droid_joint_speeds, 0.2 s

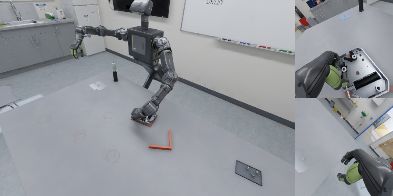R joints 68 81 -55 109 83 -67 13, 467 -378 243, 0 0 -100, 97 25 0, 37, tips 15 21 124, 24 73 125, 6 73 125, -10 40 66, -22 40 59. L joints 52 44 -42 44 94 -93 -80, 489 386 20, -24 -3 -97, -26 96 4, 12, tips 17 -28 107, 17 -67 108, 6 -43 74, -10 -40 66, -21 -39 59. Torso joints 385. Base. Camera 945 833 714, -59 -50 -63, -66 75 2

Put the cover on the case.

[0.00, 0.00, 0.00, 0.00, 0.00, 0.00, 0.00, 0.62, 0.000, 0.000, 0.000, 0.000, 0.000, 0.000, 0.000, 0.000, 0.000, 0.000, 0.000, 0.000, 0.000, 0.000, 0.000, 0.01, 0.01, 0.00, 0.02, 0.00, -0.02, 0.02, 0.87, 0.000, 0.000, 0.000, 0.000, 0.000, 0.000, 0.000, 0.000, 0.000, 0.000, 0.000, 0.000, 0.000, 0.000, 0.000, 0.000, 0.000, 0.000, 0.00]
